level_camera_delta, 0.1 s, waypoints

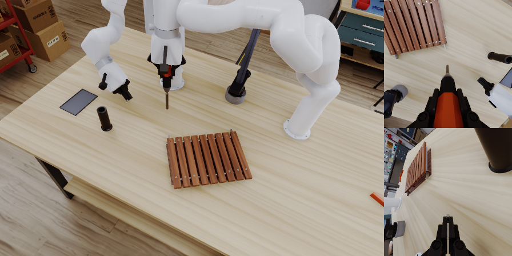R -234 810 821, 60 62 -51, -72 69 -1, 2. L -47 575 715, 0 100 0, -100 0 2, 30. Camera 887, 6 78 62, 100 -8 0

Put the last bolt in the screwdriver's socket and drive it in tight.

R589498461432458522498 L500509508500500500470
